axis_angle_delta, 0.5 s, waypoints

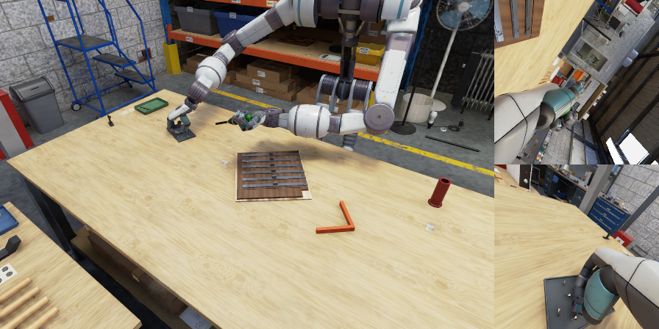R 533 -669 1, 7 2 -100, 40 -91 1, 0, tips 24 50 133, 28 65 134, 9 54 84. L 633 -256 295, 43 -37 82, -89 -3 45, 0, tips 85 -116 98, 32 -56 97, 7 -50 89. Base. Camera 1591 313 844, -70 -39 -60, -47 88 -3

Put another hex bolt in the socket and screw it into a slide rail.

right position: 0.0 -0.1 0.6; rotation: 0.39 0.91 0.09 0.1; thumb: 0.1 0.1 0.0; index: 0.0 -0.1 0.0; middle: 0.0 0.0 0.0
left position: 0.0 -0.1 0.1; rotation: 0.58 -0.31 -0.75 0.6; thumb: -0.2 -0.1 0.0; index: 0.0 0.0 -0.4; middle: 0.0 -0.2 -0.4
base: 0.1 0.0 0.0
